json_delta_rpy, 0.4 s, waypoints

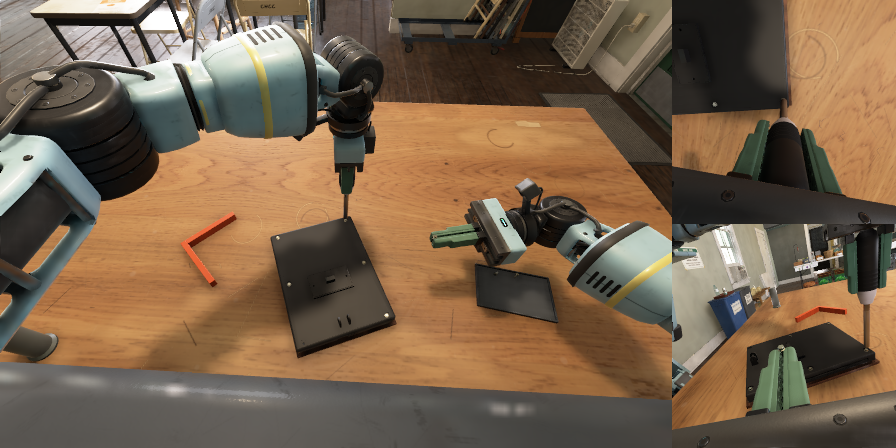R 463 -163 135, -17 98 -8, 98 17 0, 2. L 580 4 155, 0 0 -100, 100 7 0, 31. Base. Head 3 54. Camera 181 4 556, 59 3 -81, 5 -100 0

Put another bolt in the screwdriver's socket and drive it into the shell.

{"right": {"position": {"x": -0.2, "y": 0.1, "z": -0.2}, "grip": 0.04}, "left": {"position": {"x": -0.1, "y": 0.0, "z": 9.9}, "rotation": {"roll": 0.1, "pitch": -0.3, "yaw": -0.8}, "grip": 0.01}, "base": {"forward": -0.4, "left": -0.3, "turn_left": 0.0}, "head": {"pan": -0.3, "tilt": 0.0}}
